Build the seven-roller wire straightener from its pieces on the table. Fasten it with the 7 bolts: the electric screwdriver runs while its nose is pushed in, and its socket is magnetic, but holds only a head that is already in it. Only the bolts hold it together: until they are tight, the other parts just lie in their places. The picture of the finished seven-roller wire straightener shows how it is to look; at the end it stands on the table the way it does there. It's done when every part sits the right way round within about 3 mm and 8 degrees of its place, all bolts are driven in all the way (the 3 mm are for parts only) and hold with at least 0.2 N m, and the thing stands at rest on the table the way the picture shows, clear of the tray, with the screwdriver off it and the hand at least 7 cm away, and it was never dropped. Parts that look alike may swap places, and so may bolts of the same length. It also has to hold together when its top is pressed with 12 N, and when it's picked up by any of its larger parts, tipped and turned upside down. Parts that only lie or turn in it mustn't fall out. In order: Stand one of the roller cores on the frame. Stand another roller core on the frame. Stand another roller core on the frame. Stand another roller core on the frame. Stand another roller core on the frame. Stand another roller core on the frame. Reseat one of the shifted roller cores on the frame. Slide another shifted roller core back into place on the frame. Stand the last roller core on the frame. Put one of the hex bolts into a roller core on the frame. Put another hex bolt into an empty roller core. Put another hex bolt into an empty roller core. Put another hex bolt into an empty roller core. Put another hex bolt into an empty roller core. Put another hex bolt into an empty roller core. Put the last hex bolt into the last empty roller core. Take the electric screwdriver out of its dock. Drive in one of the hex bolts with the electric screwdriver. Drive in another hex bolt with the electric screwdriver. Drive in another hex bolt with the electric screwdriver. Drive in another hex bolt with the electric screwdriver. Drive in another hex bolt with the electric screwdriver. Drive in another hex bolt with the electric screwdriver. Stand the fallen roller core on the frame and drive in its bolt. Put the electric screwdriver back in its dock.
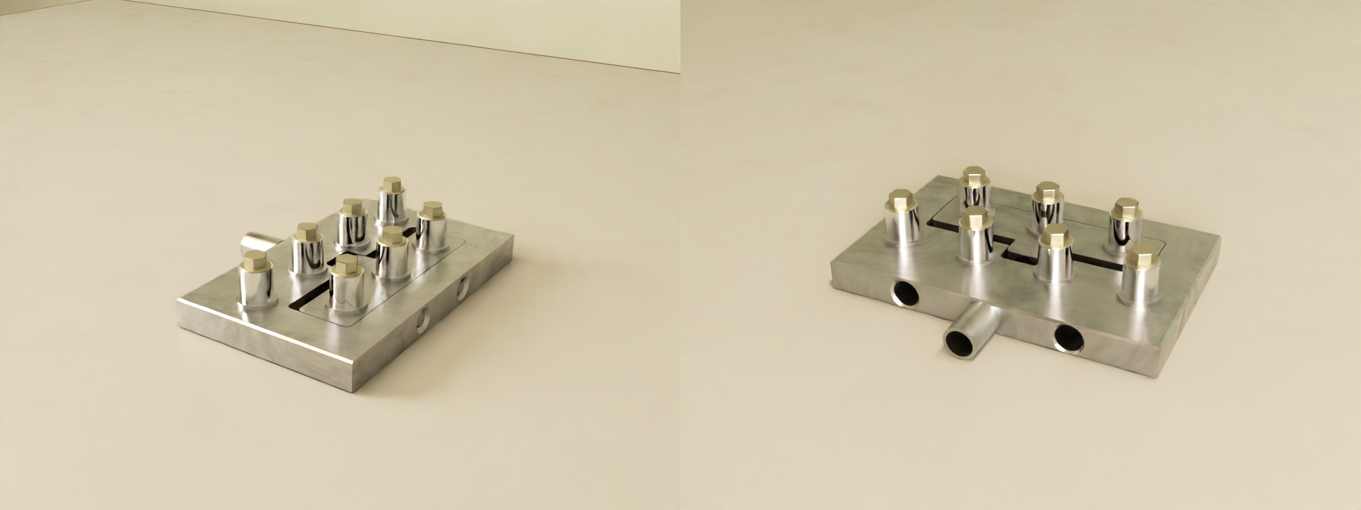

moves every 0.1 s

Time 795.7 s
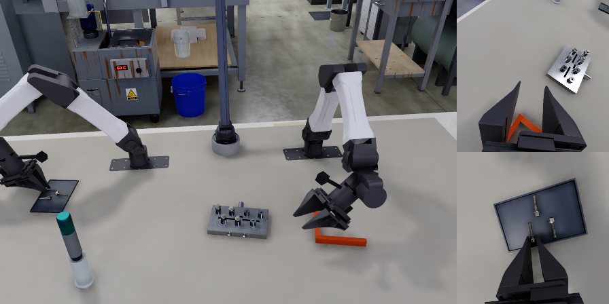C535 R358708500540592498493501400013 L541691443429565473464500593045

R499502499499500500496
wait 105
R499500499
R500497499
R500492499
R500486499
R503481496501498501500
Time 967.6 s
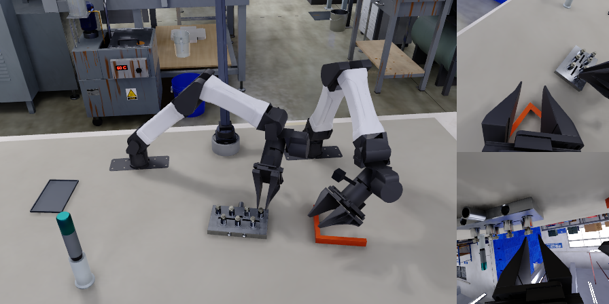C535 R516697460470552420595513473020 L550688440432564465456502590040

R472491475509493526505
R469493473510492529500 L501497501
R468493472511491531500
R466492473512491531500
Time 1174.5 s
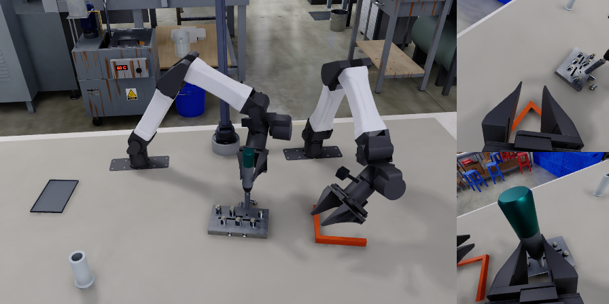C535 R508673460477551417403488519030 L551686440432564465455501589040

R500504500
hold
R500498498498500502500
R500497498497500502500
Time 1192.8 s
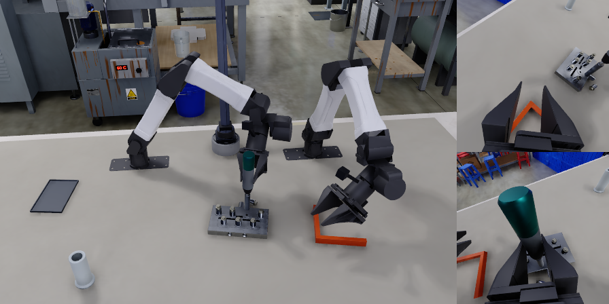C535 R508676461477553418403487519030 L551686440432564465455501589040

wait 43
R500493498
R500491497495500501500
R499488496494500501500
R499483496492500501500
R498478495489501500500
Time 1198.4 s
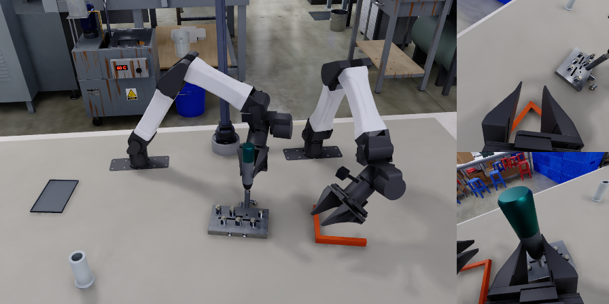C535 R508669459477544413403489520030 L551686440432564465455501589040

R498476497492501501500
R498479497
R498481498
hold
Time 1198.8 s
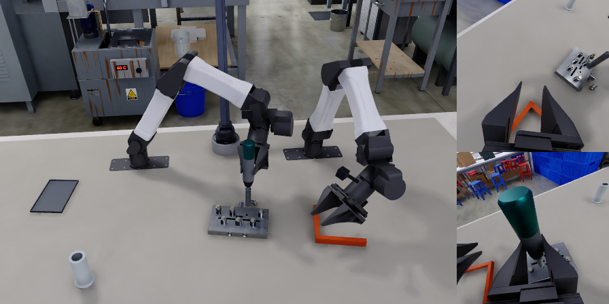C535 R508666459477543413403490521030 L551686440432564465455501589040

hold
hold
hold
hold
R498485498
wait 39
R498487499
R499488500492501501500
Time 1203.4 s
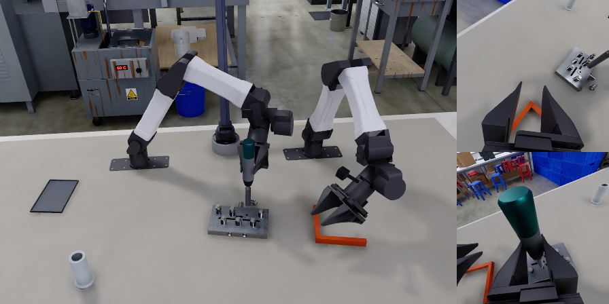C535 R508666459477543413403490521030 L551686440432564465455501589040

R500491502
R500494503491501500500
R499496503491501500500
R499496502
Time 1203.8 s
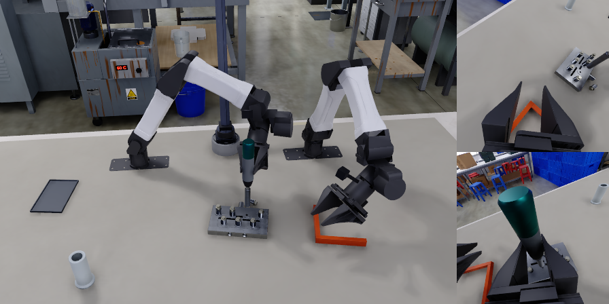C535 R508667460477542412403490521030 L551686440432564465455501589040

R499493501
hold
R499490499492501500500
hold
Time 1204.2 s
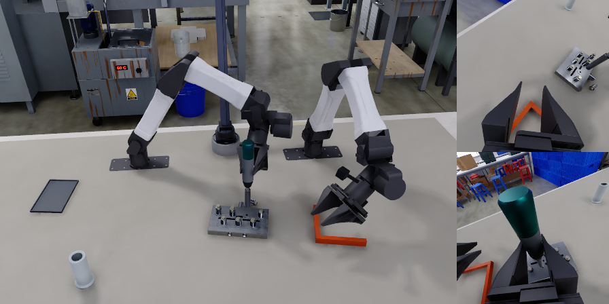C535 R508668461477541412403491521030 L551686440432564465455501589040

hold
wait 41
R500490499
R500491499
R500494499494501500500
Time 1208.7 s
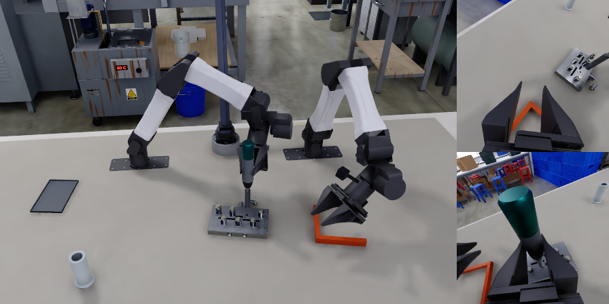C535 R508668461477541412403491521030 L551686440432564465455501589040

R500496499495501500500
R500498499497500500500
R500498499
R499497499498500500500
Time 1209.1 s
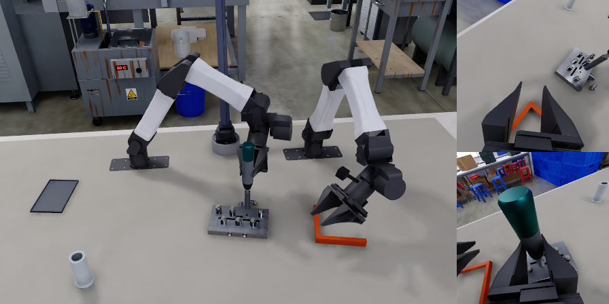C535 R508669461477541412403490521030 L551686440432564465455501589040

R500494499
R499493499
R499492499
R498491499
R498492499
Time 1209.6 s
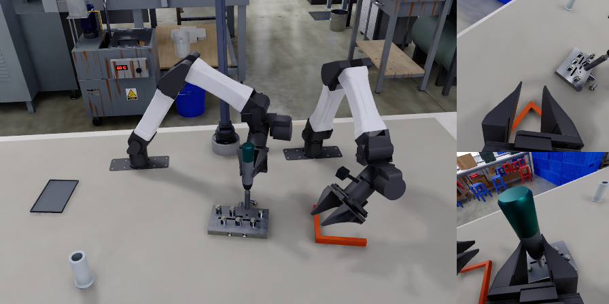C535 R508670460477541412403490521030 L551686440432564465455501589040

R498496500500500500500
R499504501503499501500
R500510502506499500500
R500513503508499501500
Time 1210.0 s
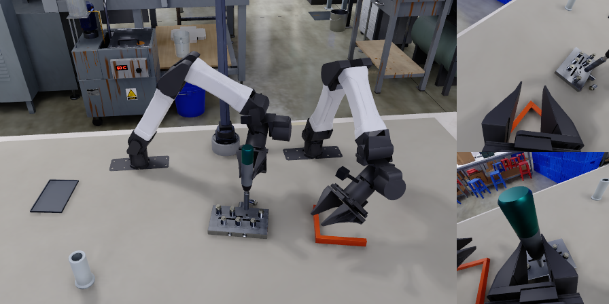C535 R507672461477545414403489520030 L551686440432564465455501589040

R501511502506499500500
hold
R501502500
R501499499
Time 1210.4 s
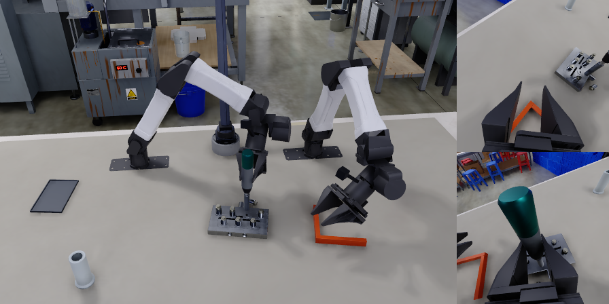C535 R508675462477550417403488519030 L551686440432564465455501589040

R501497499498500501500
hold
R501496498
R500495498497500501500
R500495498
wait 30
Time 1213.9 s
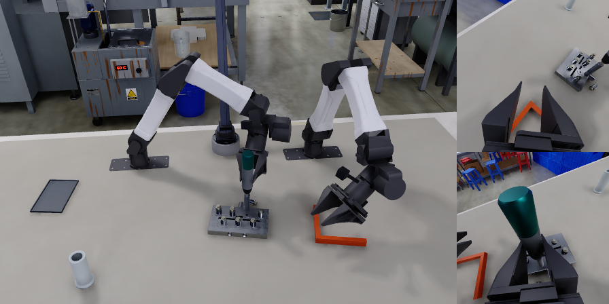C535 R508676462478550417403488519030 L551686440432564465455501589040

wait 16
R500493498496500501500
R500490498495500501500
R500486497493500501500
R499481496491501501500
R499476496489501501500
R498471495487501501500
R497470496485502501500
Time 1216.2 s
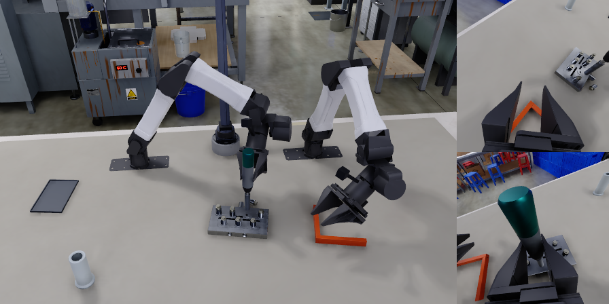C535 R508674461478548415403489519030 L551686440432564465455501589040

R496469496485502500500
R496468496486502500500
R496470497487502500500
R497471497
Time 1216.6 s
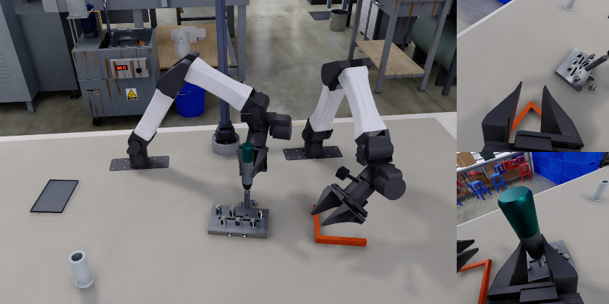C535 R508669460477542412403490521030 L551686440432564465455501589040

R498473497
R498475497
R498477497
R498480498
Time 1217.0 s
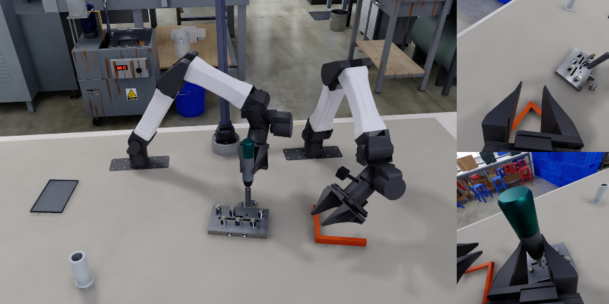C535 R508666460477541412403491521030 L551686440432564465455501589040

hold
hold
hold
hold
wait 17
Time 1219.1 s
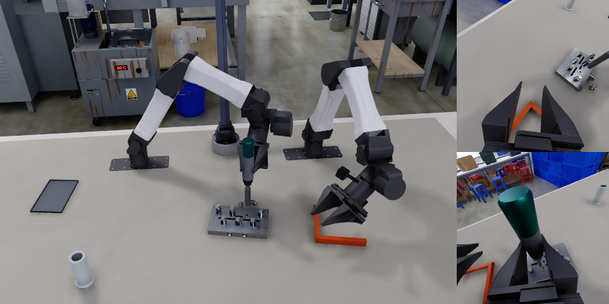C535 R508666460477541412403491521030 L551686440432564465455501589040

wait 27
R498487499
R498489500
R499491501
R499493502
R499494501
hold
hold
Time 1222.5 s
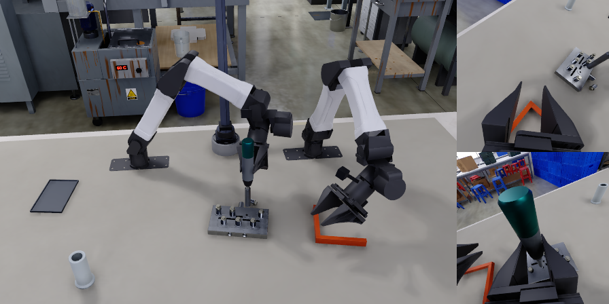C535 R508667461477541412403491521030 L551686440432564465455501589040

R499491499
hold
hold
hold
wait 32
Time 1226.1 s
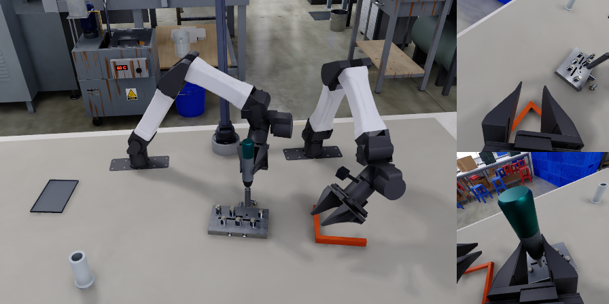C535 R508667461477541412403491521030 L551686440432564465455501589040

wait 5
R499490499
R499491499
R499493499
R500494499
R500495499
R501496499495500500500
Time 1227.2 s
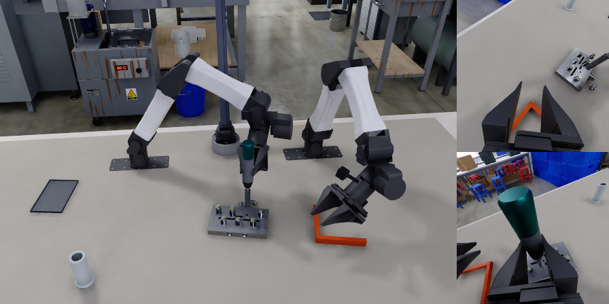C535 R508668461477541412403490521030 L551686440432564465455501589040

R501498500496500500500
R501499500497500500500
R501497499
R500496499498500500500
R499494498
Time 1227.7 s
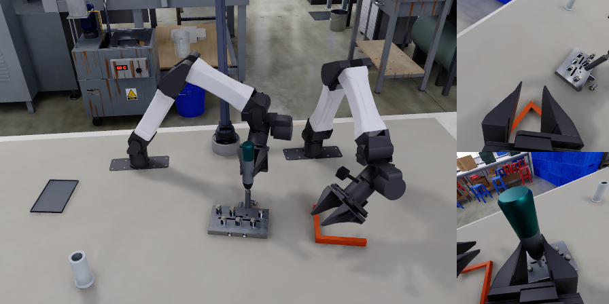C535 R508669461477541412403491521030 L551686440432564465455501589040

R499493498
R498493498
R498493498498500500500
R498498499501500500500
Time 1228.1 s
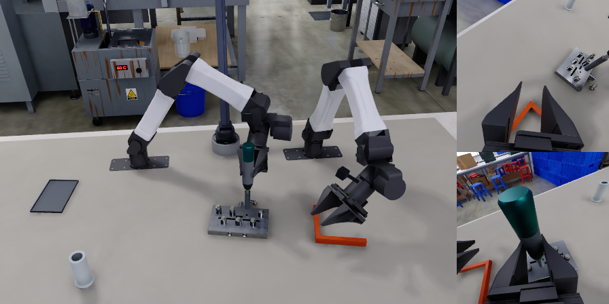C535 R508670461476541412403490521030 L551686440432564465455501589040

R499505501504500500500
R500511502506499500500
R500514503508499501500
R500512502
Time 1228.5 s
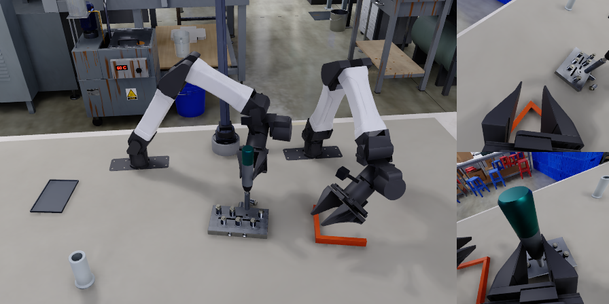C535 R508673461477547415403489521030 L551686440432564465455501589040

R501506501
R501502500
hold
R501498498
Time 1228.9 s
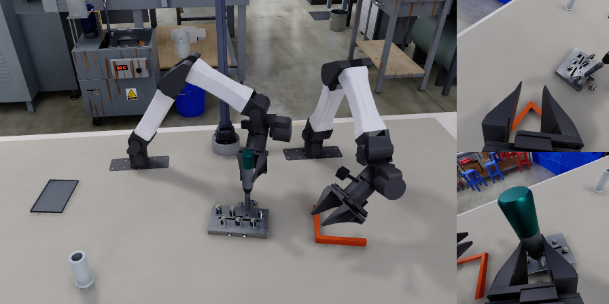C535 R508675462477551417403489520030 L551686440432564465455501589040

R500496498497500502500
hold
R500495498
hold
hold
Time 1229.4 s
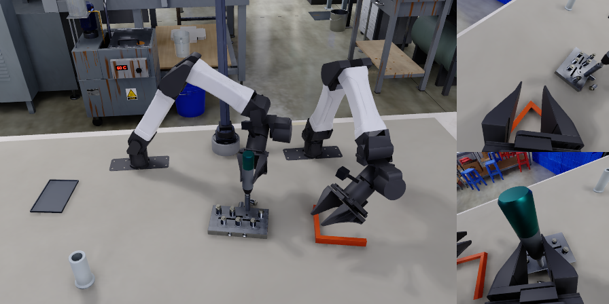C535 R508676462477551417403488520030 L551686440432564465455501589040

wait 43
R500493498
R500491498495500501500
R499487497494500501500
R499483497492500501500
R498478496490500501500
R498473495487501501500
R498469495486501501500
R498468495485501500500
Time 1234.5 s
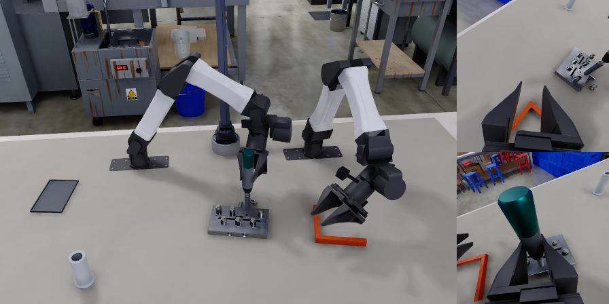C535 R508674461477548415403489520030 L551686440432564465455501589040

R497467496485502500500
R497468496
R497470497488502500500
R497472497
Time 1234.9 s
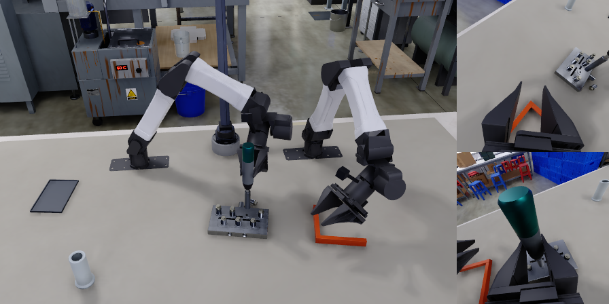C535 R508669460477542412403491521030 L551686440432564465455501589040

R497475497
R498476497
R498478497
hold
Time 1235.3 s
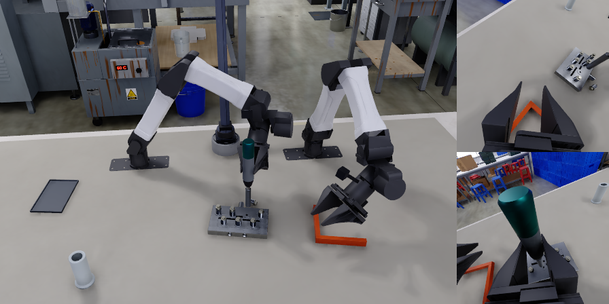C535 R508666460477541412403491522030 L551686440432564465455501589040

hold
hold
hold
hold
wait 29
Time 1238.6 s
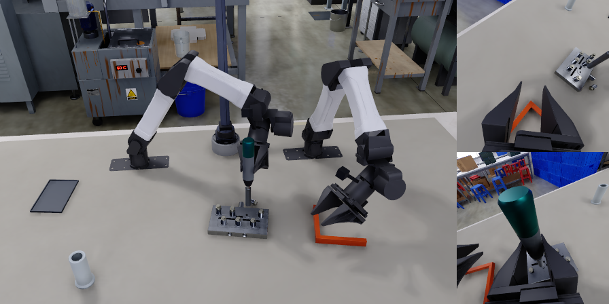C535 R508666460477541412403491522030 L551686440432564465455501589040

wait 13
R498486499
R498487500
R498489500
R499492501
R499494501
R499495501
hold
R500493500
